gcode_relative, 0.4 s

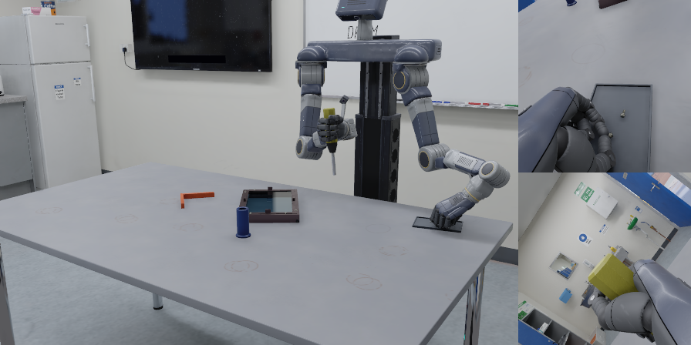R 547 165 340, 64 76 14, 75 -65 9, 0, tips 36 65 102, 20 35 71, 6 33 71, -9 29 68, -21 29 65. L 343 439 -2, -26 -23 -94, -70 71 2, 0, tips 18 -39 106, 19 -52 107, 7 -43 71, -10 -40 64, -21 -40 57. Base. Camera 1998 937 602, -78 -58 -24, -59 81 -2

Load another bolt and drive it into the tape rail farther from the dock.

T1 M100 (index) 0.1 0.0 -1.0
T2 G91 G1 X0.3 Y-1.3 Z13.3
T2 M100 (thumb) 1.0 -2.2 -1.0
T2 M100 (index) 1.0 0.9 -0.9
T2 M100 (middle) 0.1 -0.1 -4.0
T2 M100 (ring) 0.0 0.8 -3.7
T2 M100 (little) 0.7 -0.9 -2.7
